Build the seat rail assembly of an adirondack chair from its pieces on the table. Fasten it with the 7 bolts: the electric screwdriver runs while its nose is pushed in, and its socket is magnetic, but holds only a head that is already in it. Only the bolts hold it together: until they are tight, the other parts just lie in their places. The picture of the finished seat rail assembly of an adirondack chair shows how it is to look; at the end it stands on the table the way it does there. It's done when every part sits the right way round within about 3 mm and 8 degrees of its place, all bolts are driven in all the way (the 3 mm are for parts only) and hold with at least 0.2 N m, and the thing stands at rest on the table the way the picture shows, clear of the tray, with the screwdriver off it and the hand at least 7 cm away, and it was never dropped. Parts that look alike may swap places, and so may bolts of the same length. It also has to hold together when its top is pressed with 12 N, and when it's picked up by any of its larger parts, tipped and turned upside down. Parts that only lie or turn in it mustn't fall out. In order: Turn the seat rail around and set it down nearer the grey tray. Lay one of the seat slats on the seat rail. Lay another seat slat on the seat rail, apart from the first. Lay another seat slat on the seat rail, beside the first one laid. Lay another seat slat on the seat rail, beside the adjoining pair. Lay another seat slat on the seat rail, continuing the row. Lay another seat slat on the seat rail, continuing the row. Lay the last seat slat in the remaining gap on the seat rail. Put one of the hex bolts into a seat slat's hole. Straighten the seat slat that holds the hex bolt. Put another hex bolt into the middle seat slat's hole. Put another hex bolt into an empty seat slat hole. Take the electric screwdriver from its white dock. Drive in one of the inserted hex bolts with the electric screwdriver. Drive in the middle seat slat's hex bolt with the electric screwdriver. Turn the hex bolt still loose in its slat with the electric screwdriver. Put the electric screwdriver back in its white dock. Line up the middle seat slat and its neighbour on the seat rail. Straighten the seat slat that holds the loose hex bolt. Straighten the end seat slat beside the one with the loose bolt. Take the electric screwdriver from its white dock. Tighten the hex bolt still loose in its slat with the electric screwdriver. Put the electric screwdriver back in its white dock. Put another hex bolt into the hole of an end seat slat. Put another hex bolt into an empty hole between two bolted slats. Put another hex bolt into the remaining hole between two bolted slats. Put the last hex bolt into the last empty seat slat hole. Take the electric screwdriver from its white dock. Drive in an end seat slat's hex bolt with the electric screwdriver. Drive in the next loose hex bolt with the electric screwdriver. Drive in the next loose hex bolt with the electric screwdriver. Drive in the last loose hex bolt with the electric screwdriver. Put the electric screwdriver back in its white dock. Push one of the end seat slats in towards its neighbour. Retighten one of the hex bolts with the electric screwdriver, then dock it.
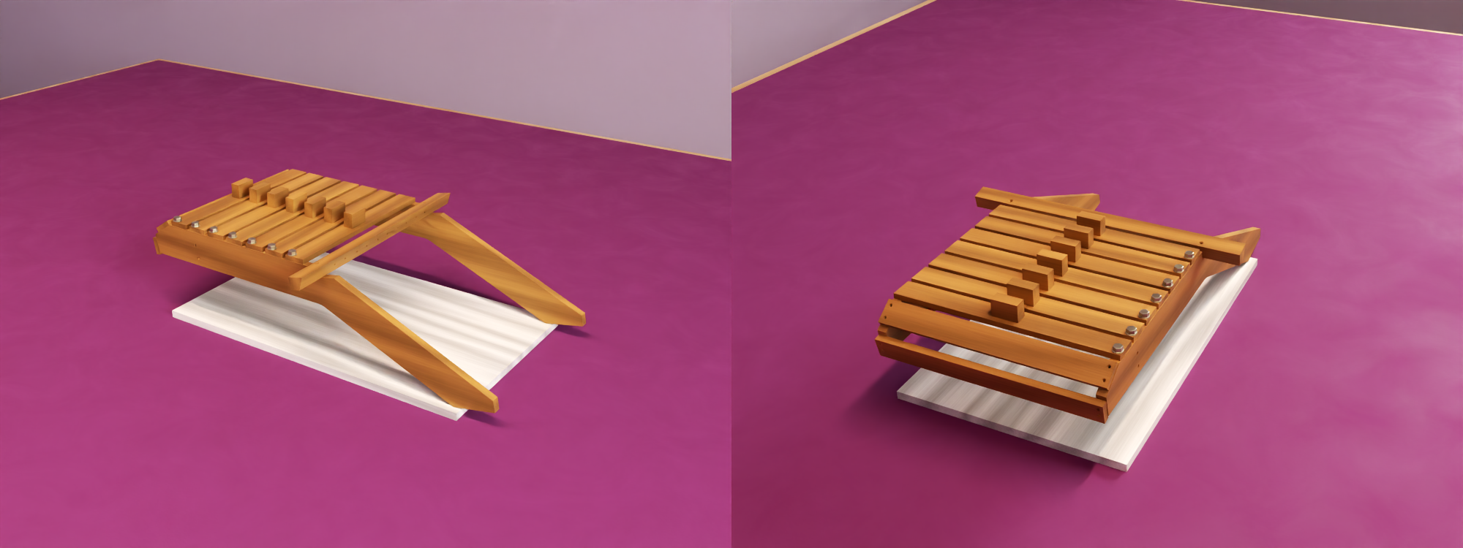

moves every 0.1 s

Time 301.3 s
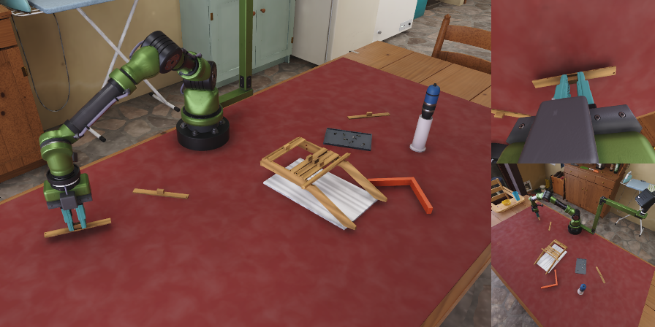C535 R402684446499600500406499466017e454593493

R534483512500497500500
R540483515500496500500e530474518
R543484518501496500500
R545484518501496500500
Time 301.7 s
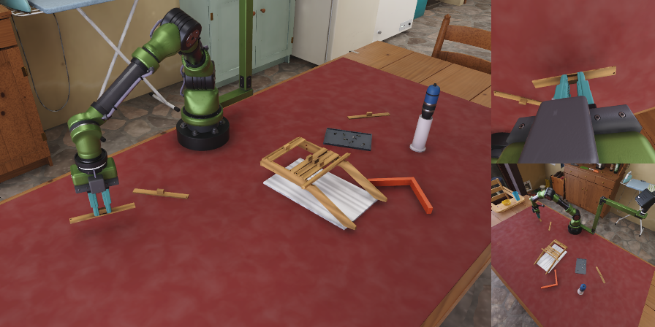C535 R418677452499600500408499461017e466582501

R545484518501496500500
R545485519500495499500
R545485520500495499500
R546484519501496500500
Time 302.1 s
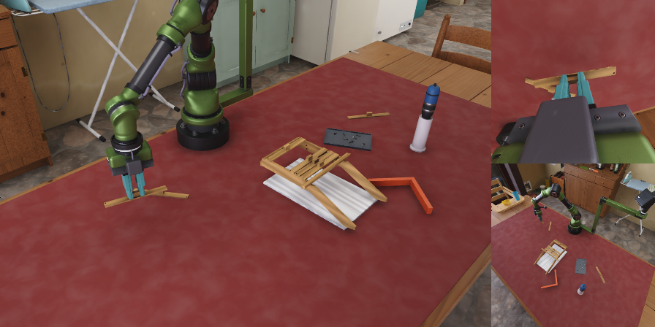C535 R437670460499600499411499455017e475571514

R547484518501496500500
R548484517501496500500
R548484517501495500500
R548485517500495499500
